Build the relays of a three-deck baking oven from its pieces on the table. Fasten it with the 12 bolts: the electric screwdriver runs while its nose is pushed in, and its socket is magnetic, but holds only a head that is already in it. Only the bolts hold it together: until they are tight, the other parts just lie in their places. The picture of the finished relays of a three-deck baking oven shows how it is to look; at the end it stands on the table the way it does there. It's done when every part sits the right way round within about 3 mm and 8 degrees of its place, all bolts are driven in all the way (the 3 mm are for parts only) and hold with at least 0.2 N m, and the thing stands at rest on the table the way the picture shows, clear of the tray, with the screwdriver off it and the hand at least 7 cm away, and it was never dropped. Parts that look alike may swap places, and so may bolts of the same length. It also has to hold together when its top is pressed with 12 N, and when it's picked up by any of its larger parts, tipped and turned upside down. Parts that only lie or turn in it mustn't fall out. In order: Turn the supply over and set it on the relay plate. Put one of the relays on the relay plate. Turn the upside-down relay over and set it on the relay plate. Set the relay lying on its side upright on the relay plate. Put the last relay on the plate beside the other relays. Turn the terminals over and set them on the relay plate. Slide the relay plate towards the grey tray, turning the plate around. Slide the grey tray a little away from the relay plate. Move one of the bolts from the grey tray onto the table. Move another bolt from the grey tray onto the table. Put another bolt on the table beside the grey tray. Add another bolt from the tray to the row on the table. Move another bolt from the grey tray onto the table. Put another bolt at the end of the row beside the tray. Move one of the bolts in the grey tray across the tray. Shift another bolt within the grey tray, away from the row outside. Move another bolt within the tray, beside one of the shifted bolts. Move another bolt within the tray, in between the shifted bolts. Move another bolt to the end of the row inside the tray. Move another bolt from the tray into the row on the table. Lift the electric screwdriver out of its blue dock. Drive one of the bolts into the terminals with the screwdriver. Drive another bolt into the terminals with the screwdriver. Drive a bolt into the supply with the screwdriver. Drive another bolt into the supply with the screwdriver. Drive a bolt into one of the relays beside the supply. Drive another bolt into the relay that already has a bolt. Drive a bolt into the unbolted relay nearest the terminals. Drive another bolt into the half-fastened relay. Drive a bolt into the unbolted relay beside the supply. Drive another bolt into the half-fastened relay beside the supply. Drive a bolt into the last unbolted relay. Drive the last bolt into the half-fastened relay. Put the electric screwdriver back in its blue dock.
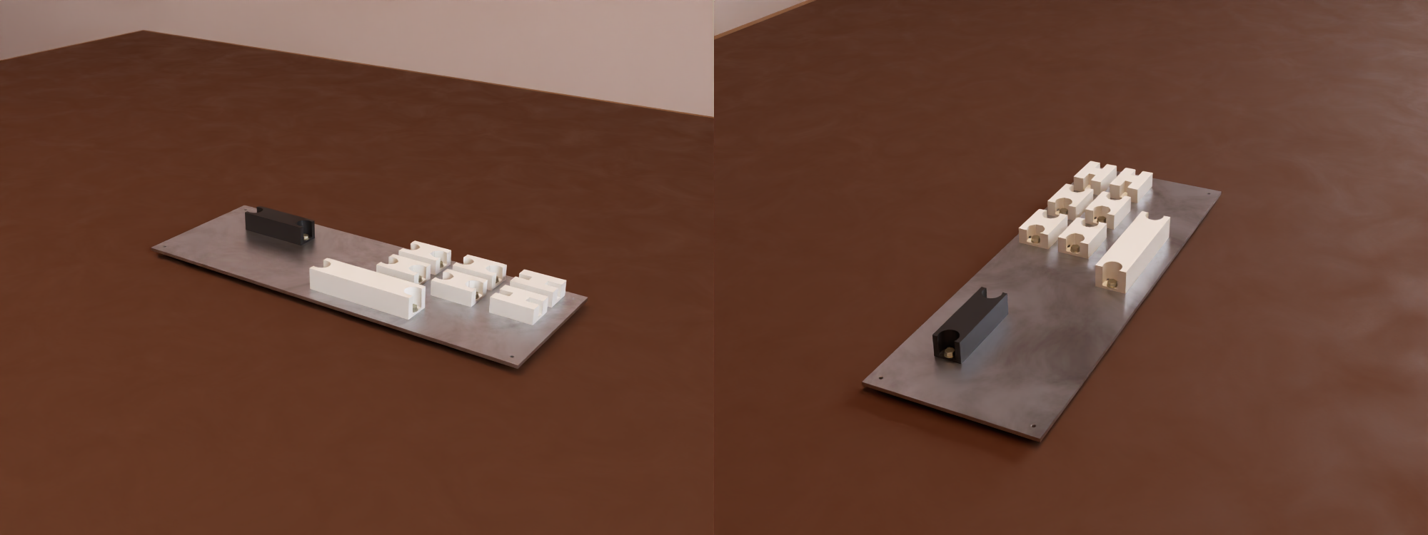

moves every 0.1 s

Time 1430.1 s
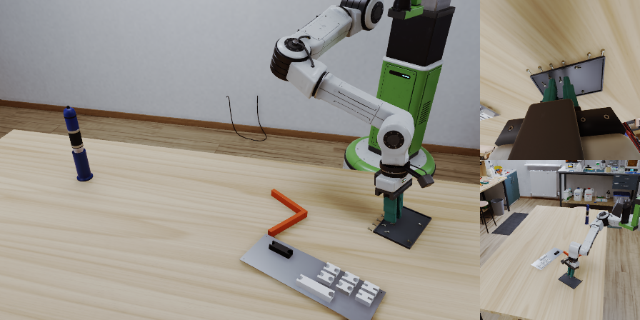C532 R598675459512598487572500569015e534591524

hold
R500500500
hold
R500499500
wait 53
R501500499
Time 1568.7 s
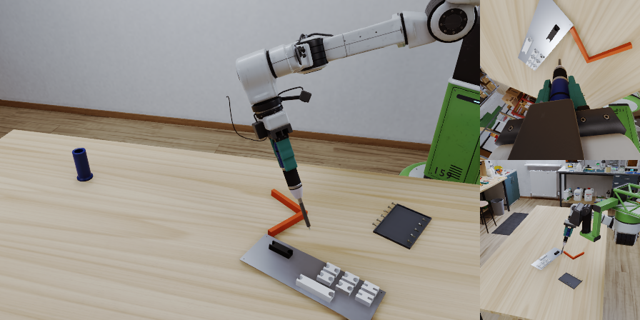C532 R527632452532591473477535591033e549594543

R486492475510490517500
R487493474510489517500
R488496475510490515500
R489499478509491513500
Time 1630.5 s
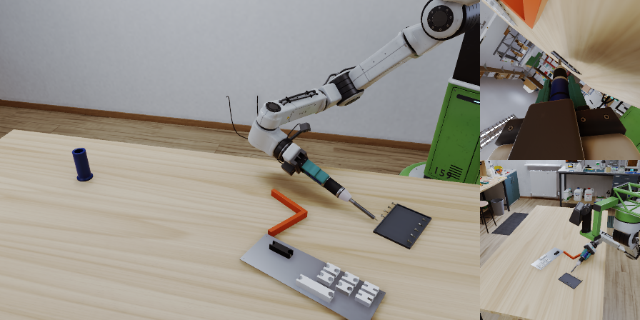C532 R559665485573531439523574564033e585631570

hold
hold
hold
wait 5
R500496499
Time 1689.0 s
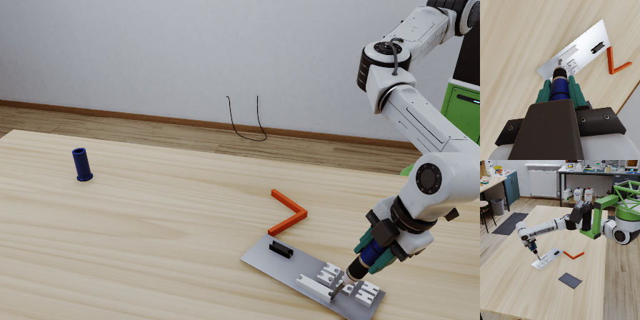C532 R559642389470592523455464582033e577576460

R510505493506501507500
R509502494504500506500
R506497497502500503500
R504492499
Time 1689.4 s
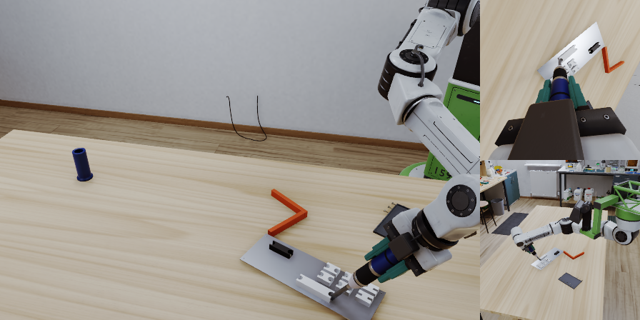C532 R563643386462588529458455579033e585578454

R503486505499500498500
R503483512497499496500e471488518
R501480523496499492500
R500479531494499488500
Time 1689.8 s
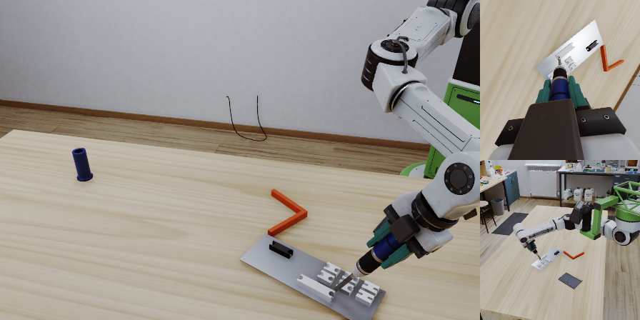C532 R564638391466591525455461580033e575574461

R498480538491499486500
R497483542489498485500e451499562
R496487546489498484500
R496490547489498484500
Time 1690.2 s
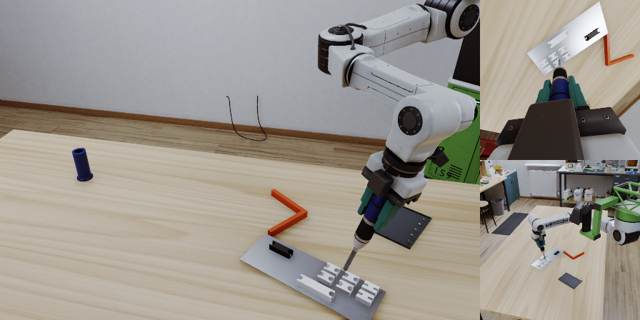C532 R563631408486599509447484583033e555574487

R496494548489498484500e473516571
R496497548489498484500
R496500547489498485500
R497503547488497485500e496527571
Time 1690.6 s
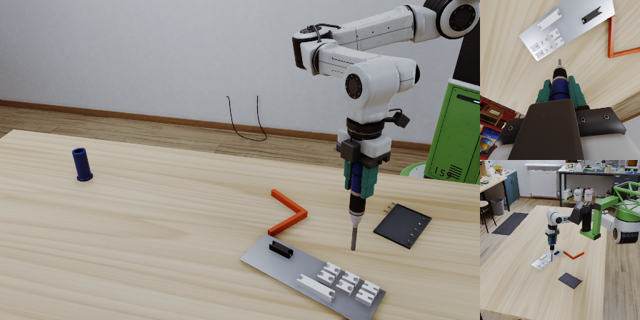C532 R561630428508599493444510582033e546582517

R498505547488497484500
R498506547488498484500
R499508545488498485500
R499509543487498485500e523531560
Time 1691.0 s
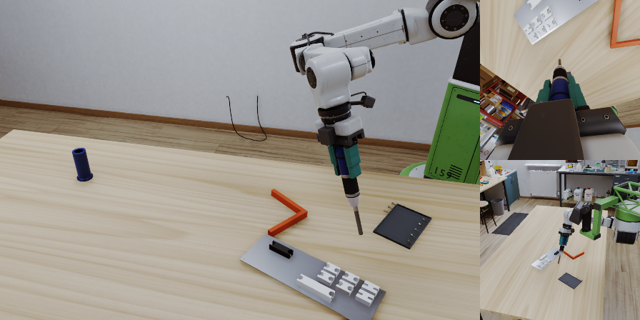C532 R561633448529592476446537576033e550596546

R499511543487497485500
R499513544488497485500
R501516544488498485500
R503518543487498485500
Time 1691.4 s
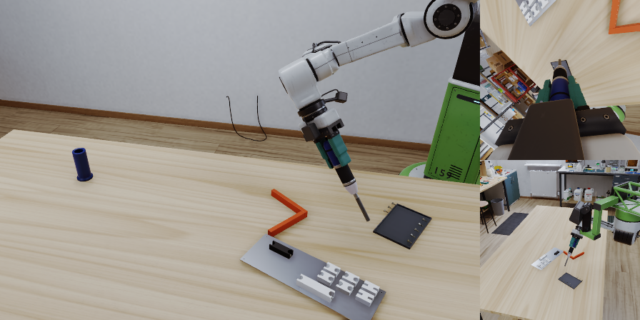C532 R561638466549578461454561565033e564609567

R504521542487498486500
R503524541487498486500
R504526539487498485500
R505529537487499485500
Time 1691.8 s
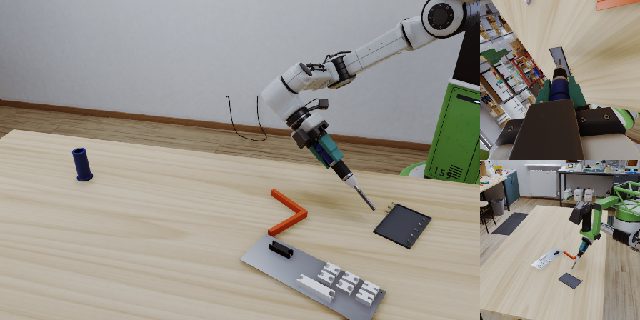C532 R563648483564557449468581550033e581621578

R506531534488499486500e528519508
R507531531489498488500
R505528525491498490500
R503524518493499492500e506504499
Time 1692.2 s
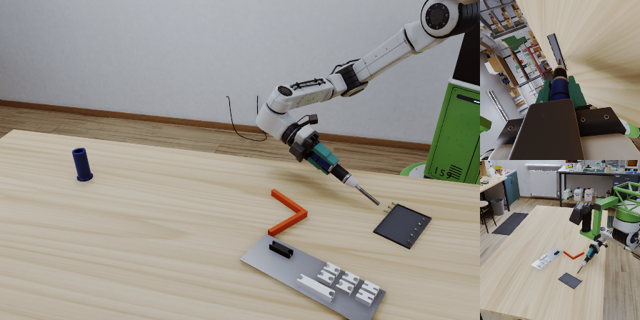C532 R565661496573536442482592535033e592628580

R502518509e498497501
R502512504499500498500e496495502
R502506500
R501503500
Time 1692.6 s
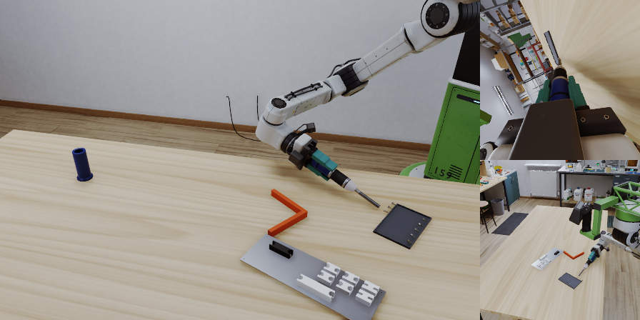C532 R566667498574531441486594532033e591627580

hold
R500500500
R500499500499500499500
R500499500
